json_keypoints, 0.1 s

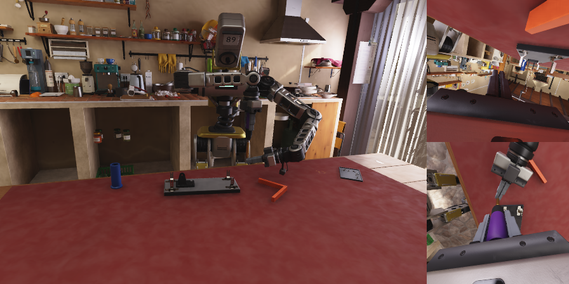R 382 81 1009, 0 0 -100, 95 30 0, 30. L 385 91 851, -33 -90 -30, 94 -34 0, 2. Base. Camera 1499 -140 1274, -96 6 -29, 5 100 3
{"right": {"points": [382.4, 80.0, 1129.0, 358.3, 73.0, 1009.0, 406.2, 88.0, 1009.0]}, "left": {"points": [424.4, 198.9, 887.1, 395.6, 87.7, 850.8, 375.1, 95.1, 850.8]}, "base": [0.0, 0.0, 0.000]}

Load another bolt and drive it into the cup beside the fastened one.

{"right": {"points": [382.4, 80.0, 1128.5, 373.9, 74.9, 1008.5, 390.5, 86.0, 1008.5]}, "left": {"points": [424.3, 198.9, 887.1, 394.6, 88.0, 850.7, 375.8, 94.8, 850.8]}, "base": [-0.2, 0.0, 0.000]}
